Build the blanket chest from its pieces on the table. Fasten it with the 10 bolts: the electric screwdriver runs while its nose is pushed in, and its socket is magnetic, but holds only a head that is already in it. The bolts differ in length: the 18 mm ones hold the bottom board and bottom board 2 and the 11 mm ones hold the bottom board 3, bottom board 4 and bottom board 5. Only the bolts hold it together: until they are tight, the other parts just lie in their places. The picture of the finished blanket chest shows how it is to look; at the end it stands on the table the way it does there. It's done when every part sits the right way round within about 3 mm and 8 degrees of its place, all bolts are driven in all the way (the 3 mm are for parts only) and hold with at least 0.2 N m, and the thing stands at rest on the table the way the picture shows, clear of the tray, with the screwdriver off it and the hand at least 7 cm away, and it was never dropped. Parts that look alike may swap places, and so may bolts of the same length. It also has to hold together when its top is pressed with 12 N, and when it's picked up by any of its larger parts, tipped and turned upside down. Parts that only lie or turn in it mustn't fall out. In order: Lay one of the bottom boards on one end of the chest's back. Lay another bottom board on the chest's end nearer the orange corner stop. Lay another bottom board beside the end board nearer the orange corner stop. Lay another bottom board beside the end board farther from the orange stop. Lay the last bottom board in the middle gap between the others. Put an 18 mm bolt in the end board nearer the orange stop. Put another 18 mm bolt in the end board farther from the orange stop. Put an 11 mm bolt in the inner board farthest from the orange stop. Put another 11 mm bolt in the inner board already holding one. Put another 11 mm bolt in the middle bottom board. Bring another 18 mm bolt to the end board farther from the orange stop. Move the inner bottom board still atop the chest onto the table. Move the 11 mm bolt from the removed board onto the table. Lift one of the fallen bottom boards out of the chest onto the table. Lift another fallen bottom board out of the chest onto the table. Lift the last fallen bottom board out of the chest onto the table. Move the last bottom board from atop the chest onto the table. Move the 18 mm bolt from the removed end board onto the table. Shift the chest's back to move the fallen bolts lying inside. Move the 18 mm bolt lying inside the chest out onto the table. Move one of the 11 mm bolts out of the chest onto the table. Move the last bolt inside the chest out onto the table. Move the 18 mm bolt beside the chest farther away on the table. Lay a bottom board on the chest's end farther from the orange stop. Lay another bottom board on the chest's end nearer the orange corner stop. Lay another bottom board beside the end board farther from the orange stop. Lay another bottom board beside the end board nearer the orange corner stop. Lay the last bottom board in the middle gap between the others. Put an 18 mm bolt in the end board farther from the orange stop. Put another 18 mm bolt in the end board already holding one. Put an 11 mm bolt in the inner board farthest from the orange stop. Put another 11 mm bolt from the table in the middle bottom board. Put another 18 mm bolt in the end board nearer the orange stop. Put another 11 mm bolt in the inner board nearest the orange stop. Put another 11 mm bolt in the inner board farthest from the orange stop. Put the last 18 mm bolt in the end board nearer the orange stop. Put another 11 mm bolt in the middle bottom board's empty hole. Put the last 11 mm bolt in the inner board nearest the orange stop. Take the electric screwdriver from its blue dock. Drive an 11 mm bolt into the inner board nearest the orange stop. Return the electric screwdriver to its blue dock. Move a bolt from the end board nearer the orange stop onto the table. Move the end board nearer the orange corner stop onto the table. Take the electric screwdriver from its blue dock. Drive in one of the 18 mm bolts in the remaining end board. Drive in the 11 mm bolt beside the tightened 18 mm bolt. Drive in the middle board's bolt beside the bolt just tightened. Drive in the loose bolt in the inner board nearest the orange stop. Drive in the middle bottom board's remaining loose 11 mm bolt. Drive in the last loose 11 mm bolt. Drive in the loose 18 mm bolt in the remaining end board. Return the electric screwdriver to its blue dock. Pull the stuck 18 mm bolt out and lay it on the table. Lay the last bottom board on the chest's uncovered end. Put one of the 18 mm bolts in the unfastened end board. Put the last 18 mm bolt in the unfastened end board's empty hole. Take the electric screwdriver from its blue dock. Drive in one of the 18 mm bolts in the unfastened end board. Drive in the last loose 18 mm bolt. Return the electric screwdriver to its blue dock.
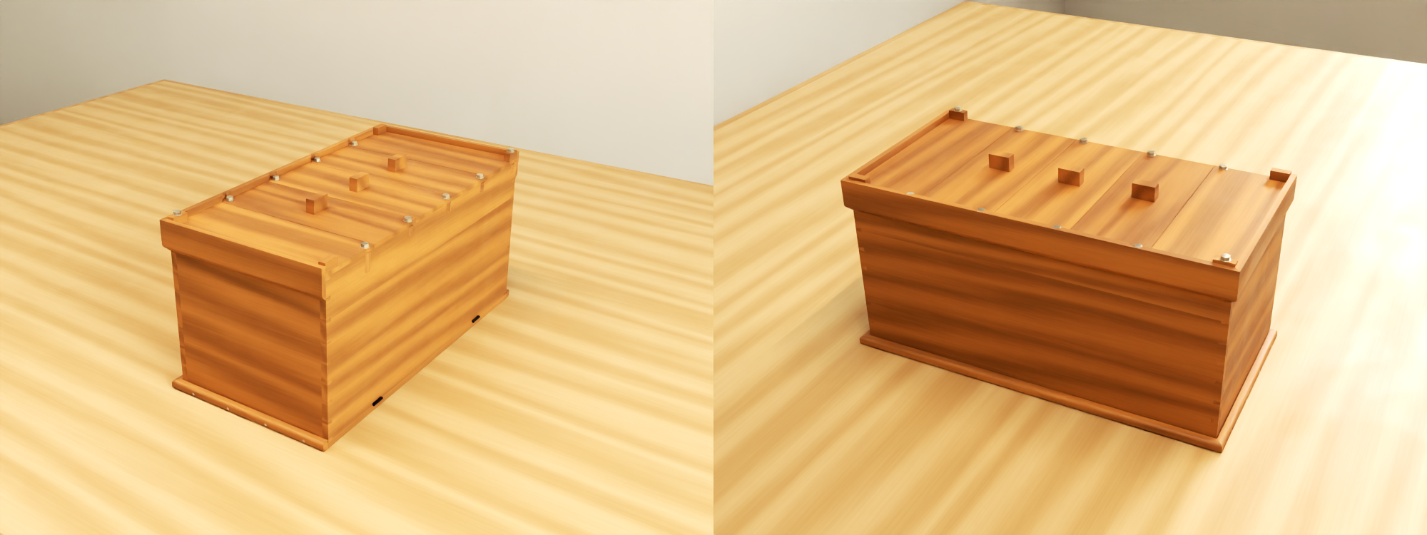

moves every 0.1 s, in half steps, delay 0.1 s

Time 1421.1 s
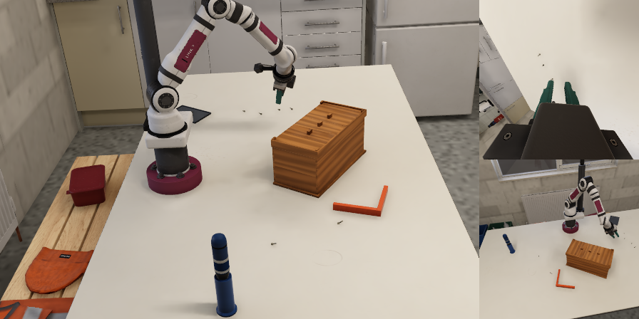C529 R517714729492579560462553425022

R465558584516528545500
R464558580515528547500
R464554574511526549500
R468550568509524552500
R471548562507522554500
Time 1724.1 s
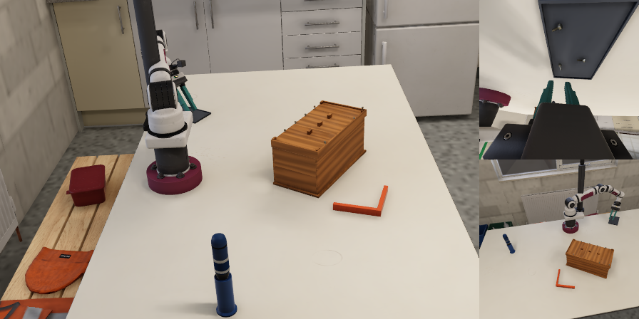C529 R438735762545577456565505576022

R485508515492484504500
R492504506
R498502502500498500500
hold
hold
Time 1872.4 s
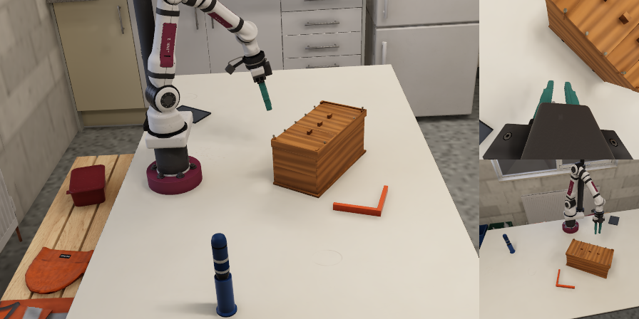C529 R508705693521598499506497400022

R458526606504472506500
R452528603502472506500
R447530599502472506500
R443532597502474508500
R439532599500474508500
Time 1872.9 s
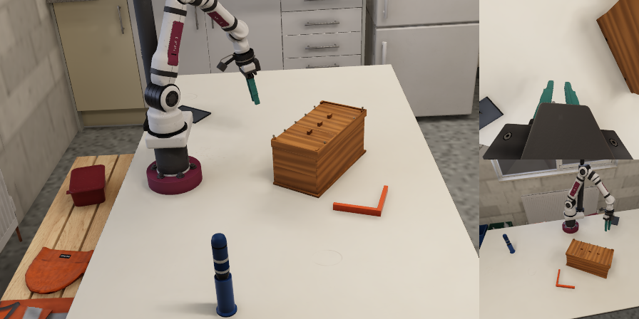C529 R497711719517599503530498405022

R437532598500474506500
R435534592500472506500
R430534584502472506500
R422532580500474506500
R418532577500474506500
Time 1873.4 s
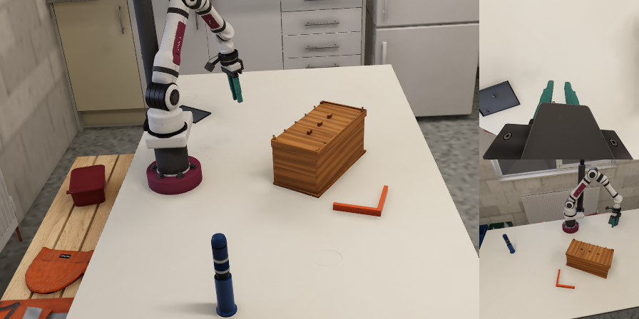C529 R480720743511599504552498414022

R416534573500472506500
R416536569500470506500
R418538567498468506500
R417540563496468506500
R415542559496466506500
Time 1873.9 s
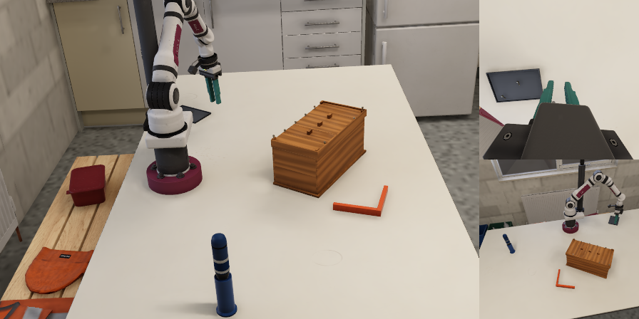C529 R459728761506600504572498430022

R417544553498464506500
R422542542498466506500
R436536532498470506500
R455524520498478504500
R475514511498486504500
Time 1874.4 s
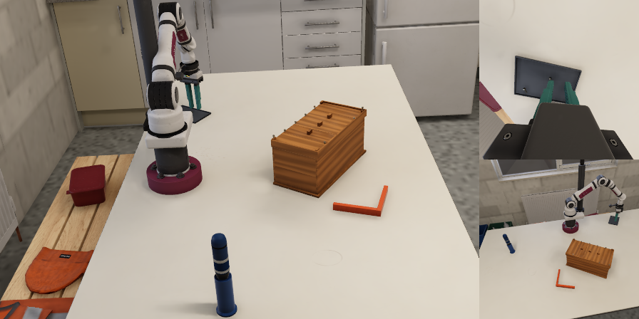C529 R439738773501600500589499454022

R490506507
hold
hold
hold
hold
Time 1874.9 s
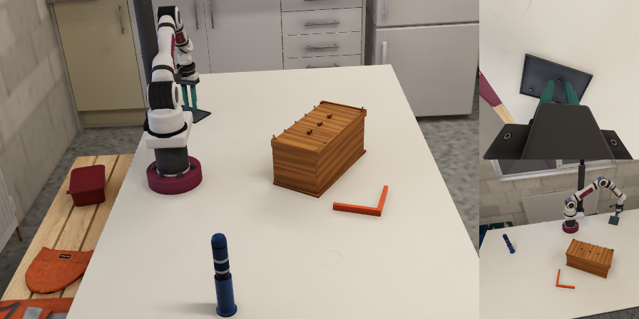C529 R436740775500600500592500460022

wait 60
R500502500500500500488
hold
R500506500
R500510500
R500514502
R500514500
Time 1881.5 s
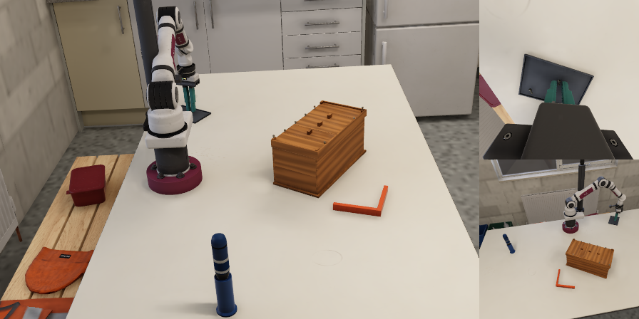C529 R436741775500600500591500460010

R500514498
R500510498
R500506500
hold
R500504500500500500490
hold
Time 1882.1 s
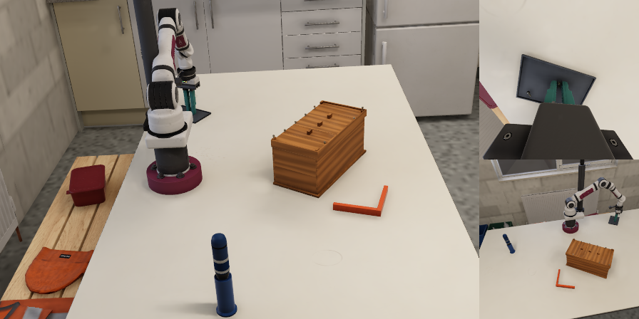C529 R436744775500600500591500460010

hold
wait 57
R500500500
R500496500
R502486498500506500500
R502478492500516500500
